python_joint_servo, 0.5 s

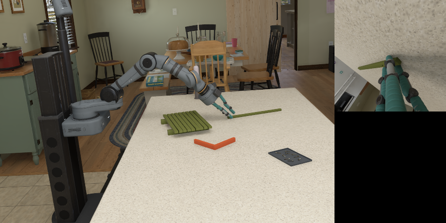R joints -14 25 47 76 41 30 15, 844 18 22, 65 21 -73, -70 -23 -68, 21. Torso joints 550. Base. Camera 720 -2020 631, -10 96 -27, 99 8 -8
arm.servo_j([-0.246, 0.433, 0.821, 1.332, 0.723, 0.515, 0.255])
arm.gripper.move(0.021)
torso.move(0.550)
base.move(0.000, 0.000, 0.000)

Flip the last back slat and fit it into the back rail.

arm.servo_j([-0.221, 0.398, 0.766, 1.290, 0.558, 0.593, 0.400])
arm.gripper.move(0.000)
